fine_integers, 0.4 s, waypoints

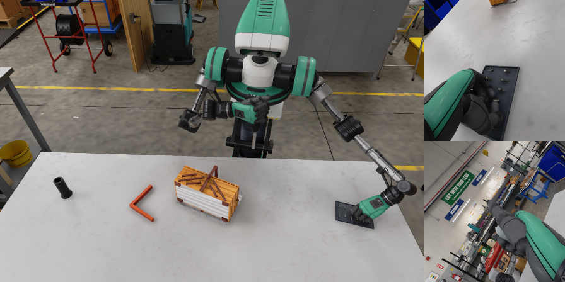R 443 85 486, -62 76 19, 78 62 8, 0, tips 67 95 79, 21 37 75, 5 33 68, -11 32 65, -29 45 73. L 478 514 1, -17 -12 -98, -60 80 1, 1, tips 18 -35 106, 19 -59 108, 6 -43 74, -10 -40 66, -21 -39 60. Base. Camera 1273 101 1053, -70 -19 -69, -26 97 -1
44260,8467,48638,-5561,-13143,-8017,0,6665,9549,7884,2121,3658,7515,472,3313,6786,-1132,3222,6476,-2880,4489,7350,47838,51351,125,9329,-27870,908,78,1753,-3518,10639,1857,-5872,10782,594,-4319,7371,-970,-4041,6630,-2116,-3908,5953,0,0,0

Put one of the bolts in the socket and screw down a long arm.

44213,8458,48704,-5575,-13192,-8010,0,6443,9566,7955,2189,3785,6850,473,3513,6195,-1140,3356,6135,-2889,4514,7199,47761,51318,-383,9325,-27876,890,71,1759,-3525,10639,1869,-5900,10816,588,-4335,7393,-971,-4043,6644,-2073,-3922,5987,-7,24,6
